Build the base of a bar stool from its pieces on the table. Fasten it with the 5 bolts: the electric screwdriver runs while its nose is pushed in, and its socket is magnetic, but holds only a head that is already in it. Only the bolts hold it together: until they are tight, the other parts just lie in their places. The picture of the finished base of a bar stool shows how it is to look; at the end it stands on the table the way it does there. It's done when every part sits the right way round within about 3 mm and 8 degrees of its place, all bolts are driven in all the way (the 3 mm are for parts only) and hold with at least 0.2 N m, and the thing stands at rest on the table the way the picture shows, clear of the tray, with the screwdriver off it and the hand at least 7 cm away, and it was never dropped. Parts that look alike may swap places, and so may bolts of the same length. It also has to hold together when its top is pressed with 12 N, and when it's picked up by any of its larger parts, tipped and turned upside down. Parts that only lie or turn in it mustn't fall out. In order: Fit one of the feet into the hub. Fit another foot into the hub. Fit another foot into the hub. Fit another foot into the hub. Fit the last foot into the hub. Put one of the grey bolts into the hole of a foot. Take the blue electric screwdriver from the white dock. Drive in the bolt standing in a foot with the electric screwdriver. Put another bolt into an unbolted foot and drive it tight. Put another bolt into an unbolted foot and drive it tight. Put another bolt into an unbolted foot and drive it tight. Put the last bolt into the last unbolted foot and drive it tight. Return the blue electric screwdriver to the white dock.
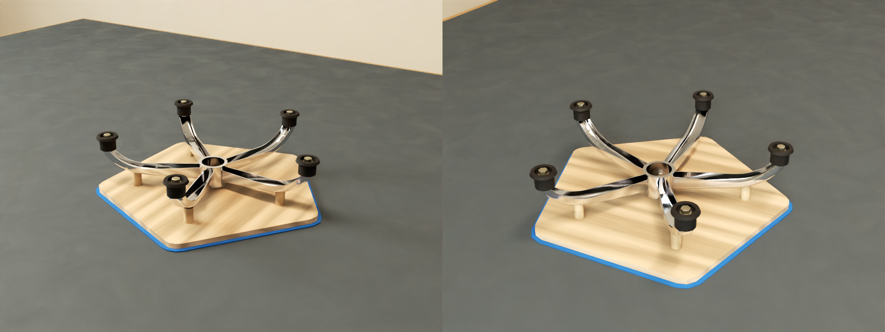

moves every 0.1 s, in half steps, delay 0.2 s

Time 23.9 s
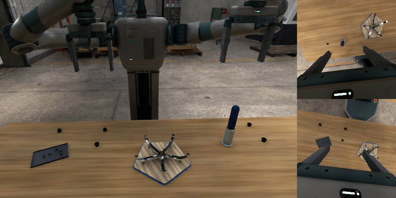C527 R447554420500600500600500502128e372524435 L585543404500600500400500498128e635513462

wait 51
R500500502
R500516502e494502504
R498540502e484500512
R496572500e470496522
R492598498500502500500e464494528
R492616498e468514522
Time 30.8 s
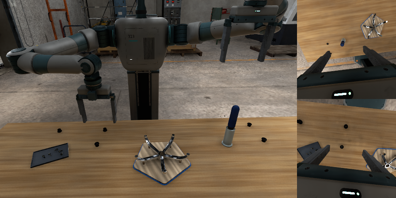C527 R443621416500600500599500487099e363552443 L585543404500600500400500498128e635513462

R478556484500528500460e494524512
R484564488500516500469
R488564492
R490552494
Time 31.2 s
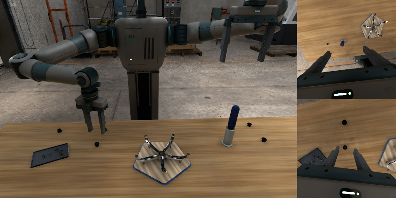C527 R440631412500600501595500469040e362557445 L585543404500600500400500498128e635513462

R492538496
R494522498
hold
hold
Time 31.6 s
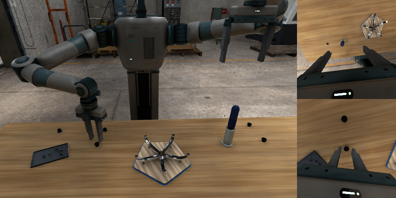C527 R438638411500600500595500468040e362560446 L585543404500600500400500498128e636513462

hold
hold
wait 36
R500498502500502500490
R502506500
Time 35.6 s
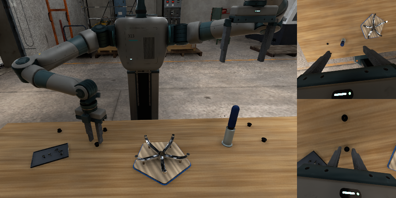C527 R438639411500600500595500468040e362560446 L585543404500600500400500498128e636513462

R502518500
R502528500
R500530500
R500522500
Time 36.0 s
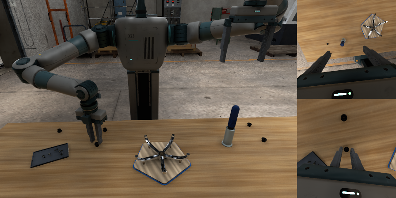C527 R439641411500600500594500467030e362562446 L585543404500600500400500498128e636513462

hold
hold
hold
hold
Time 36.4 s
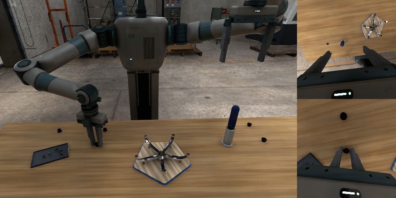C527 R439644411500600500594500467030e363563446 L585543404500600500400500498128e636513462

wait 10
R500498502498500500480 L498498504500500500460
L486498506500502502460e494494496
L464498510502504506460e490484496
R504486504500500494500 L430498515504506510460e484466492
R508464508500502486500 L398498521506510516460e476450490
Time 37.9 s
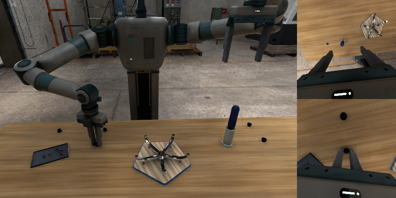C527 R439644411500600500594500467022e363564447 L585543404499600501400499498084e635512462

R516430514500506474500 L374498524508512520471e468450480
R524400520502510464500 L364500526508514522500
R538380526505514448500 L358500526508514524500
R548374533507518434500 L358502524508514524500e453498451
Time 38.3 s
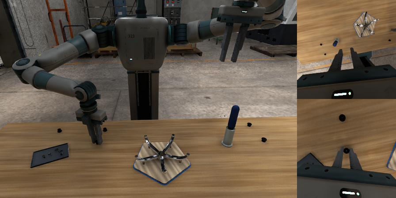C527 R440638412508600500593492465022e357560450 L568544407491599504401491504026e631505460

R554380537509520422500e423484591 L356504522508514526500
R556384537511520416500 L354504522508514526500
R556388537515520412500 L352502526508512526500
R554388535517518412500 L354500528506512524500
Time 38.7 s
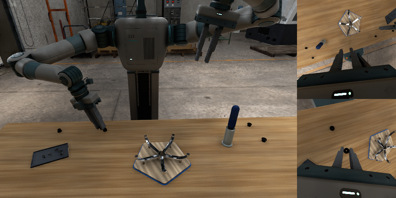C527 R449616418548588501578457454022e345556464 L542544411477597510404476512026e623505452

R554388535519516410500 L356500528506512526500
R552386533521514410500 L360500526504514526500
R552384533523512410500 L362500524506514526500
R550384533523510412500 L366498524504512526500e437520449
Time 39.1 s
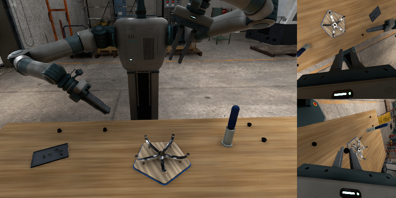C527 R458597423584554502546432442022e337559478 L518545415465592516409463518026e613507443

R546382535525508412500 L366496524504512526500
R542382535525506412500 L366498526504512526500
R538382536525502412500 L364498526504512528500e427528455
R536382534525498410500e552636525 L362498524504510528500
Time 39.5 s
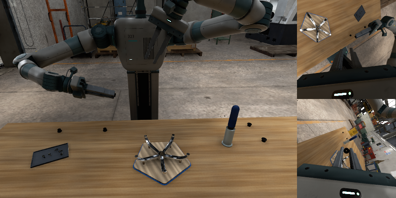C527 R464581428599515502512427432022e337569487 L498544418455587520415452523026e602510434

R534382532525496410500 L362496522502510528500
R532382532525492410500 L362496524502510526500
R528384534523490410500 L364496526502510528500
R522384534521488410500 L364494526500510528500e412536465
